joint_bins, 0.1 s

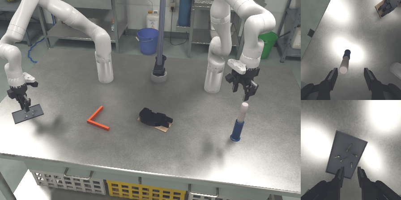R joints -56 44 -29 95 28 44 165, 460 -643 72, 6 -3 -100, 50 87 0, 32. L joints 36 20 64 100 -19 72 89, 440 404 273, 0 -1 -100, -83 -55 0, 62. Camera 1390 157 978, -76 -12 -64, -15 99 0

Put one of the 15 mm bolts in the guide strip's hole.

128 128 128 128 128 128 128 96 125 131 132 127 124 129 131 186
